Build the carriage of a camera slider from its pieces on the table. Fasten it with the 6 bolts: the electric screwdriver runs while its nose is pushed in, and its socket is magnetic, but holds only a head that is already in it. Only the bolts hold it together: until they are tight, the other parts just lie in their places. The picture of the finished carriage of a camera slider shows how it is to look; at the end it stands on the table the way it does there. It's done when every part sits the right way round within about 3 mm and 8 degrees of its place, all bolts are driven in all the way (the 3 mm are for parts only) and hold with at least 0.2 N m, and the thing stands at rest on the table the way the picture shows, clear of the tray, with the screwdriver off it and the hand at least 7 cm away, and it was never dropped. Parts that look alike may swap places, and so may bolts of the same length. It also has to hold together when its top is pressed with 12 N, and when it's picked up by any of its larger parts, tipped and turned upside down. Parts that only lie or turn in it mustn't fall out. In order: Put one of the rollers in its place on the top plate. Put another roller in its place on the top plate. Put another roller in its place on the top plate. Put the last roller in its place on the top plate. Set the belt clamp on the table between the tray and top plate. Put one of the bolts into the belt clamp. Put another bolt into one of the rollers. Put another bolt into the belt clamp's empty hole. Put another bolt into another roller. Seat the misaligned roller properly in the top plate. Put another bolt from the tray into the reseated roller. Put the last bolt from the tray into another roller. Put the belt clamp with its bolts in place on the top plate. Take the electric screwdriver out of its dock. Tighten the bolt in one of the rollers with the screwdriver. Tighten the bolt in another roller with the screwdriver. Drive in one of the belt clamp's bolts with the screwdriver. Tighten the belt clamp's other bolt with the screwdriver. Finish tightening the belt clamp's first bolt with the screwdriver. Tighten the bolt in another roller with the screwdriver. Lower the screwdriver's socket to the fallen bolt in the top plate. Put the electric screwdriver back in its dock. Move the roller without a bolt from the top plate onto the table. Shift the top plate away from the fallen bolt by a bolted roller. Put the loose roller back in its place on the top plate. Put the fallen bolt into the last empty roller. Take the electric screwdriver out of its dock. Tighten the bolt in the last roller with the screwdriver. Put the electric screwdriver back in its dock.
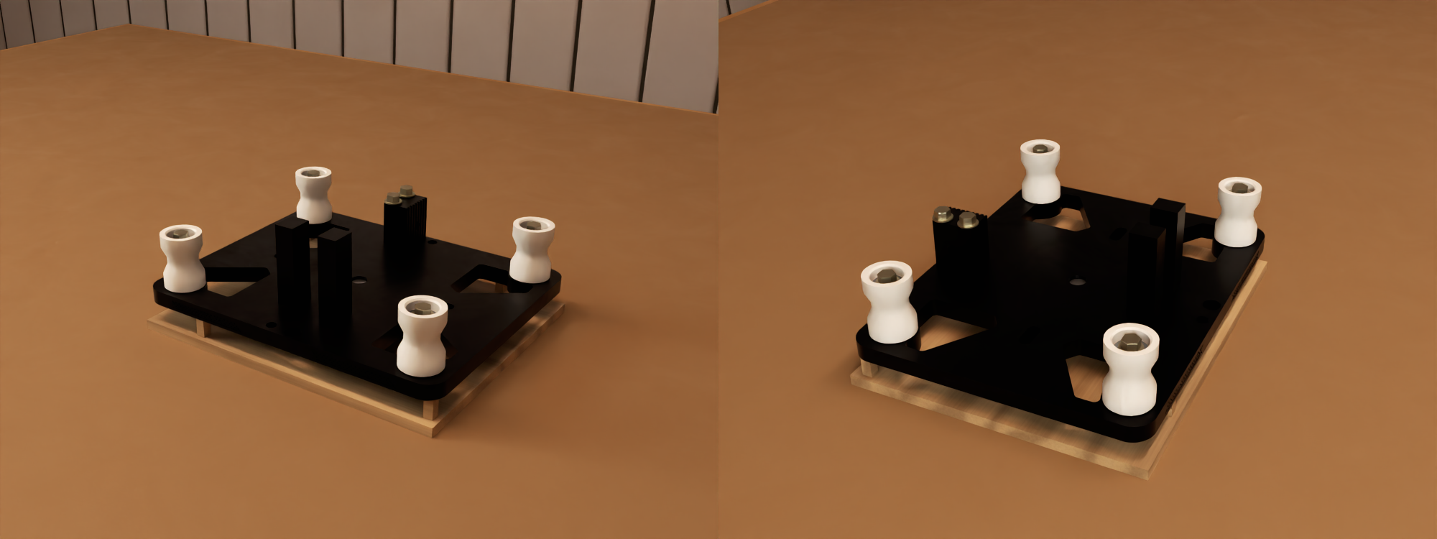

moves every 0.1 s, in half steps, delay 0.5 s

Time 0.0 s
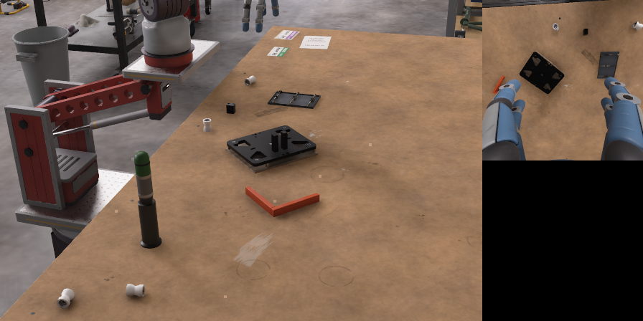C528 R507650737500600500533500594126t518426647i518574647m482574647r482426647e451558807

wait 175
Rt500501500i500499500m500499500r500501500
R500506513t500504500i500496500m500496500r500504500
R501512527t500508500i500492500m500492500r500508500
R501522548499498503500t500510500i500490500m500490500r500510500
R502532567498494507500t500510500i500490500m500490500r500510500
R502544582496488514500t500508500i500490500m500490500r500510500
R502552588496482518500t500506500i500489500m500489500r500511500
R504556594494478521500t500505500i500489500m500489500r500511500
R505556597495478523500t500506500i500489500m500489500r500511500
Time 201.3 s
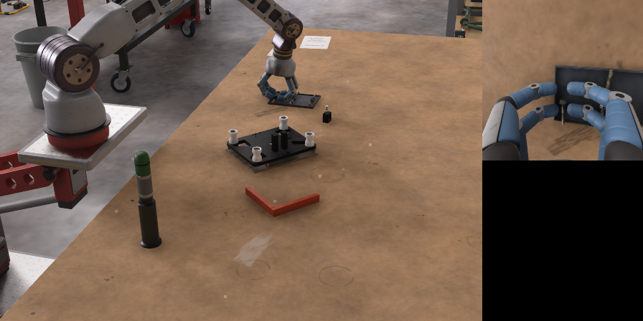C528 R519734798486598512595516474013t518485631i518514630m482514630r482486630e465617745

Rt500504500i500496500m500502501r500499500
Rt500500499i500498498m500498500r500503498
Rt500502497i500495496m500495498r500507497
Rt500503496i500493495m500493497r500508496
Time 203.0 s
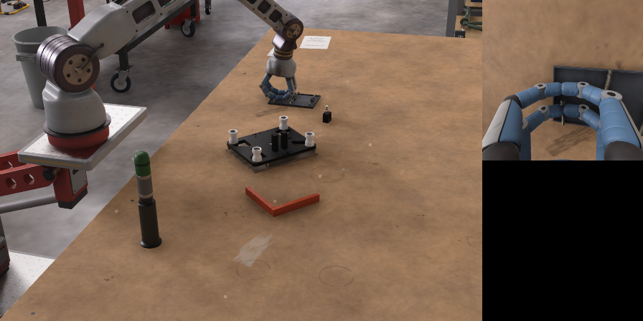C528 R519734798486598512595516474000t518494629i518505629m482508630r482494630e465617745

R503486501t500502499i500496498m500495498r500505498
R500478500t500501499i500497498m500497498r500503498
R499466498502500499500
R499452496504500499500t500502499i500497498m500497498r500503498
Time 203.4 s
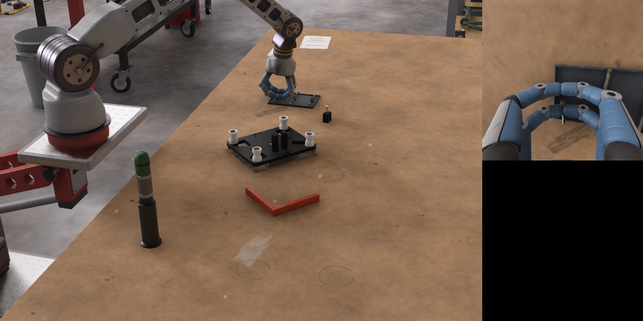C528 R519732798486598512595516474000t518494629i518504629m482507629r482494629e464616745

R504442482512500498500
R507438459523498494500
R511442437532498494500
R509450427535498492500
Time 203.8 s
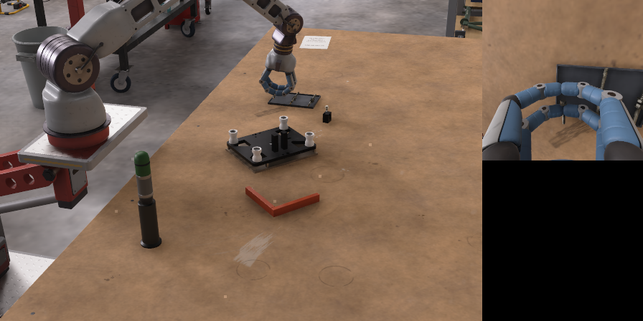C528 R519728798487598513595516474000t518493630i518505629m482507630r482494630e463613744

R512462424537498492500
R514468423537496492500
R516474423535496492500
R519476418537498492500
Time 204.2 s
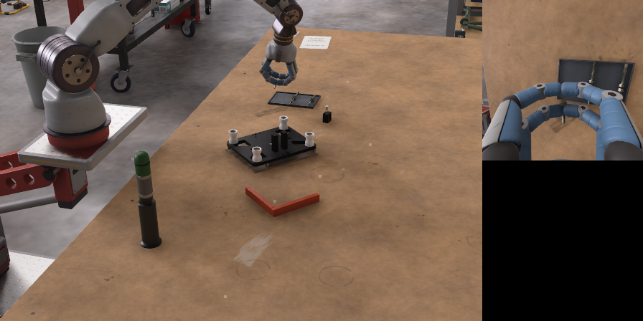C528 R520715791490596527596517477000t518493630i518505629m482507629r482494630e461600734

R520480415537498492500
R522484415537496492500
R520484415537496492500
R517486412537496492500
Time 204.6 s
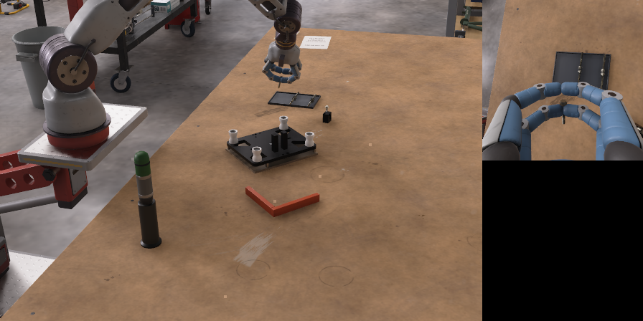C528 R523708776494586550597516484000t518493630i518505629m482507629r482494630e461591718

R515488413537498492500
R513490413537498492500
R513492413537496492500
R515494413537496492500
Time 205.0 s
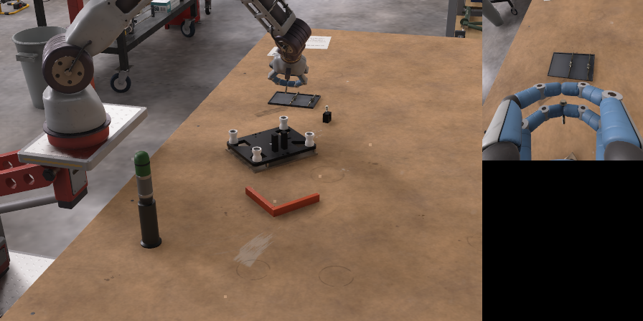C528 R527704759498570571598514489000t518493630i518505629m482507629r482494630e465591703

R517494412538496494500
R516496410538498494500
R516500410537498492500
R516500410539498491500
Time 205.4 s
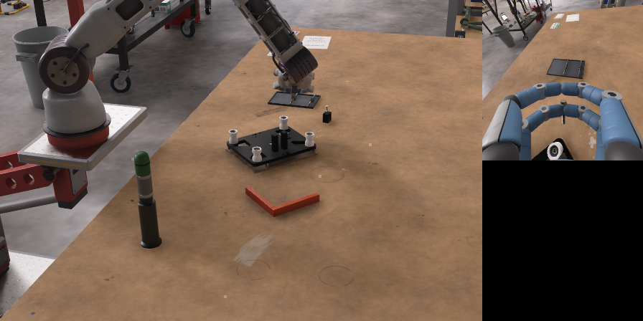C528 R530701741500549587599510494000t518493630i518505629m482507629r482494630e471597687

R516502415535496492500
R513506420532496494500
R511512431521498495500
R511524444514500497500
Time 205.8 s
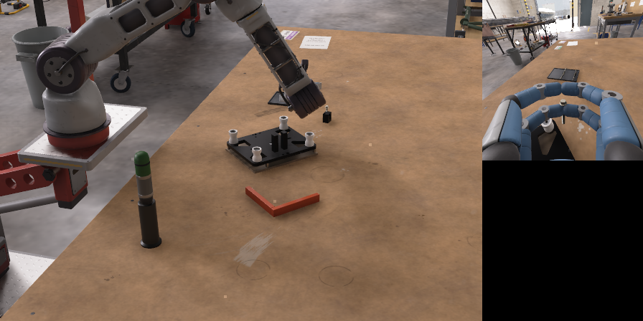C528 R534699723500525597600505498000t518493630i518505629m482507629r482494630e477609672

R507528464
R504532482
R501522496
hold
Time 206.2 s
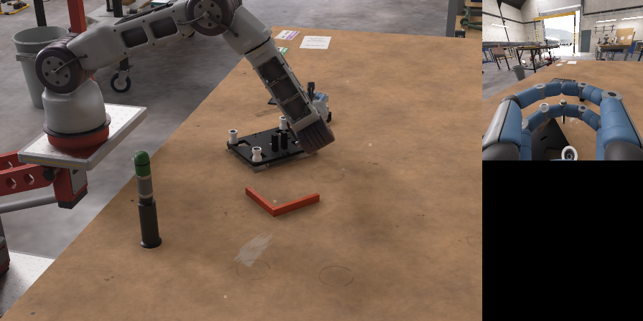C528 R536700706499503600600501501000t518493630i518505629m482507629r482495630e481623660

hold
R501500502
hold
hold
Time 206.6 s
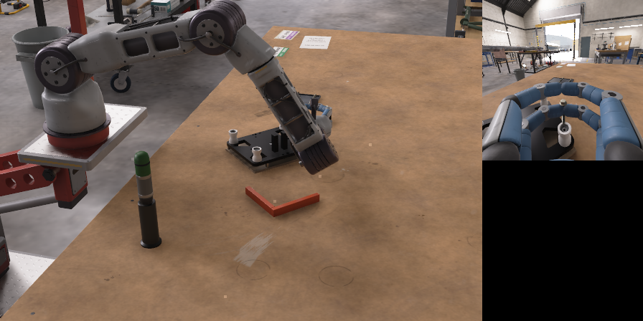C528 R537705701499501600600500501000t518493630i518505629m482507629r482495630e482631657

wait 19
R500506500
R501512502
R501514504
R503512501
R502508499
hold
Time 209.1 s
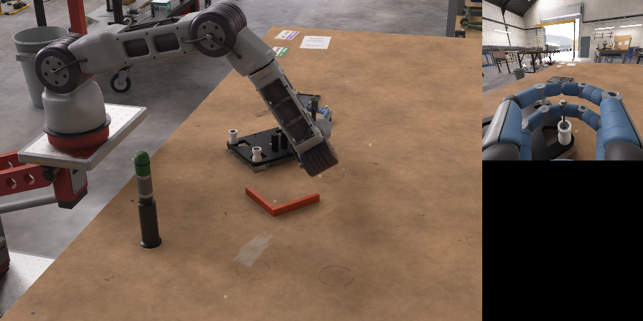C528 R537705702499501600600500501000t518493630i518505629m482507629r482495630e482631657

hold
hold
hold
hold
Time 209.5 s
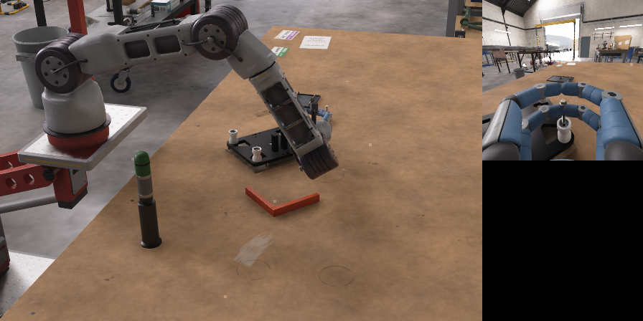C528 R538708702499501600600500501000t518493630i518505629m482507629r482495630e483633657

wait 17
R500502500
R500504500
R500506500
hold
hold
hold
hold
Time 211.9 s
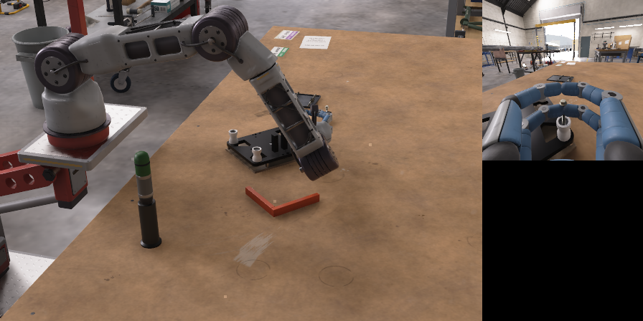C528 R538709702499501600600500501000t518493630i518505629m482507629r482495630e483634657

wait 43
R500504500
R500510500
R500514500
R500514500
R500512500t500502499
Rt500500499i500500499m500499499r500500499
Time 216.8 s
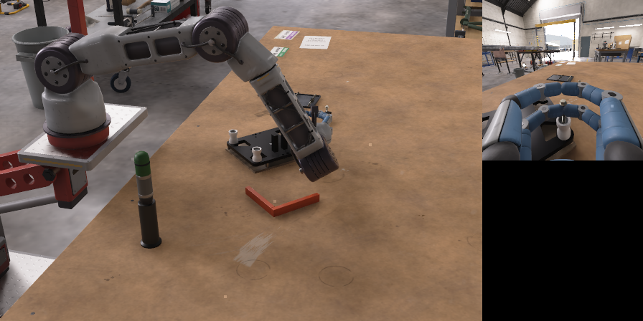C528 R538709702499501600600500501000t518493630i518505629m482507629r482495630e483634657

R499502498t500498501i500504501m500502501r500497501
Rt500496501i500506501m500504501r500494501
R501502497m500504501r500494501
Rr500496501
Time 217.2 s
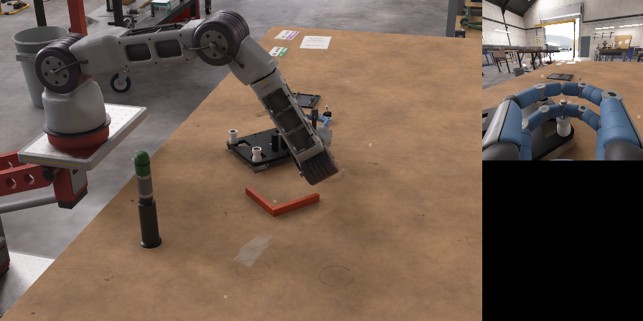C528 R538712702499501600600500501000t518493630i518505629m482507629r482495630e484636657

Rt500498500i500502500m500502500r500498500
Rt500498500i500502500m500502500r500498500
Rr500499500
hold
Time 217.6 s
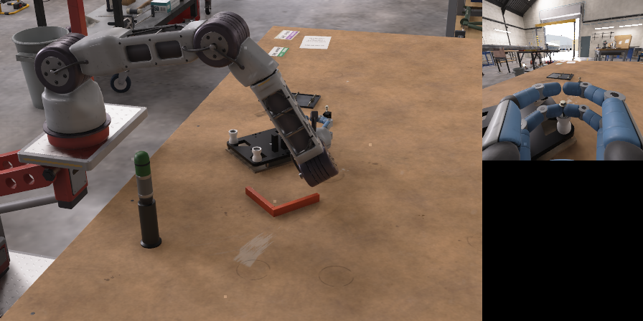C528 R538712702499501600600500501004t518490631i518510630m482510630r482490630e484637656

Rt500498500i500502500m500502500r500499500
hold
hold
Rr500499500
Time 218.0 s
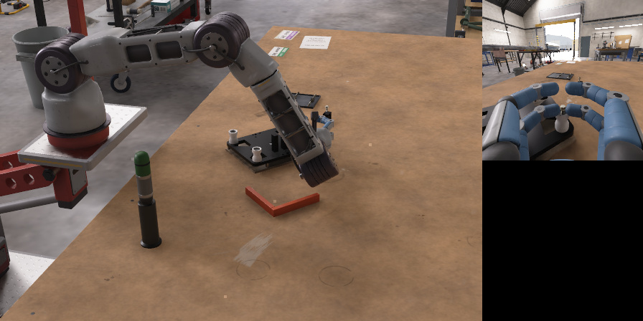C528 R538712702499501600600500501009t518487631i518512630m482512630r482487631e484637656

Rt500498500i500502500m500502500r500497500
R500498500
R501488504i500502500m500502500r500498500
R501468515
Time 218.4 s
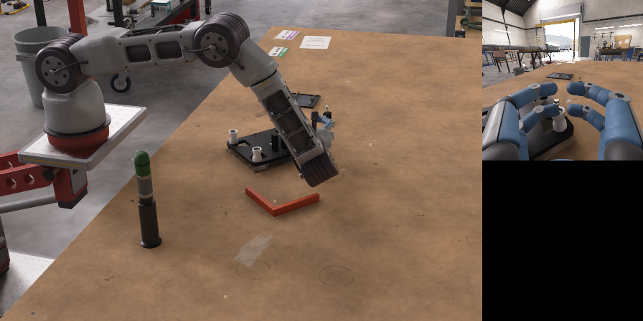C528 R538712702499501600600500501012t518486630i518514631m482514630r482486631e484637656

R503458533494502500500
R505472559484504501500
R508490580473508503500
R509502588465510503500
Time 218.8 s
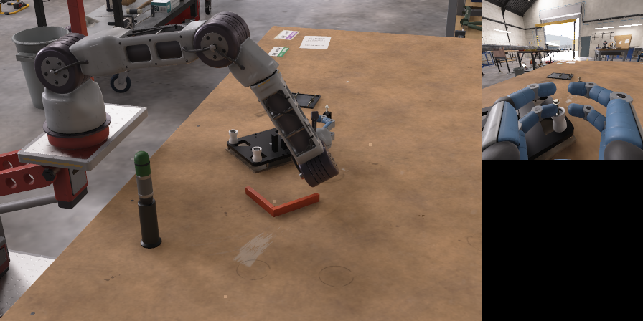C528 R538712702499501600600500501016t518484630i518516631m482516630r482484631e484636657

R506502587461512503500t500501500r500501500
R505508585460512501500t500503499i500496498m500497498r500504498
R505510585460512501500t500504498i500494497m500495497r500506497
R505512585461512503500i500495498m500495498
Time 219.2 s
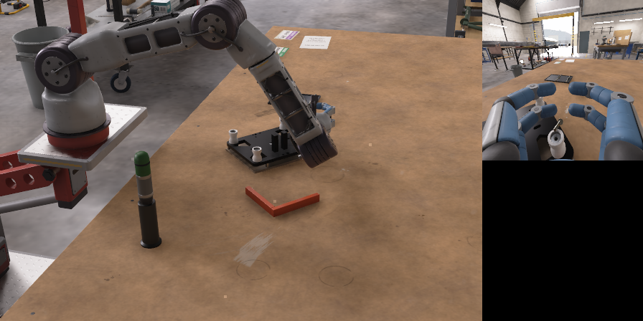C528 R539706713502511599600501498016t518484630i518516631m482516631r482484631e482624664

R505510583461512503500t500502499i500497499m500496499
R507514582461512503500t500498501i500503502m500502502r500497502
R509516582461512503500t500498502
R509518583461512503500i500503502m500503502
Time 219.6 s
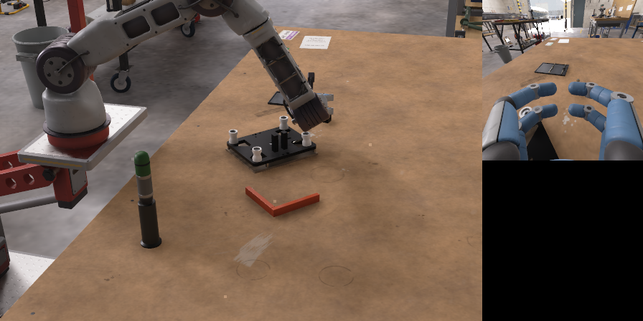C528 R541709730510537592599500489011t518486630i518514629m482514629r482487629e478610678

R507518582461512503500
R506518580461512503500
R507516576461512503500
R507512570465510501500
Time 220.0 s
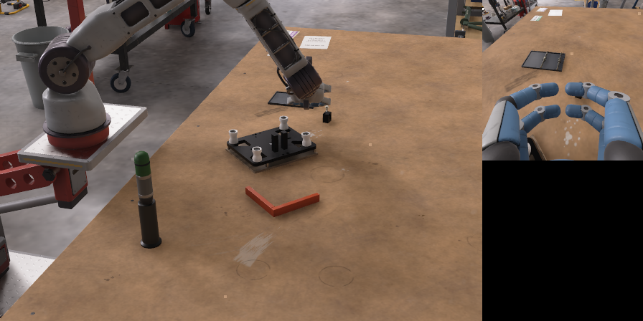C528 R542712747516561577598498481011t518486630i518513630m482513630r482487630e473600694

R508510561469510502500
R508512554473508501500
R508512550475508502500
R506514544477508501500
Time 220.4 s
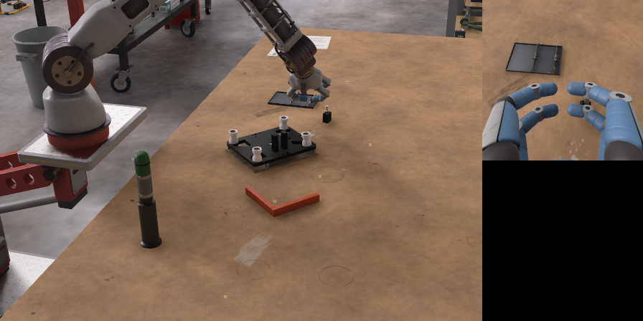C528 R544717763520580556596494474012t518486631i518514630m482514630r482486630e469598711

R508514542477508501500
R506518549475508502500
R507524552477508501500
R504530549483506499500
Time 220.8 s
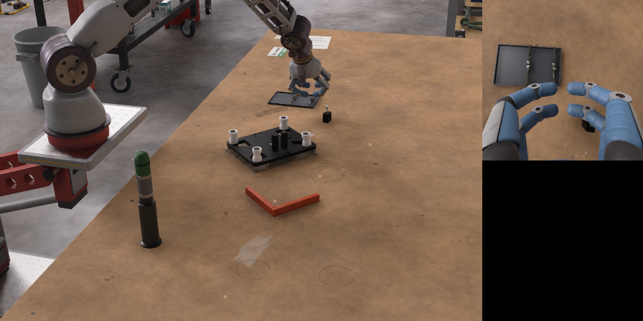C528 R546719774522590538595489471012t518486631i518514630m482514630r482486630e466600723

R502534537489504499500
R499534523
R498528511
hold
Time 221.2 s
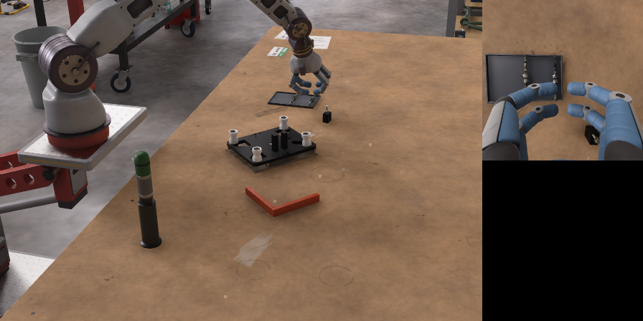C528 R547723784522595522594485468012t518486631i518514630m482514630r482486630e466607733

R500504500
hold
hold
hold
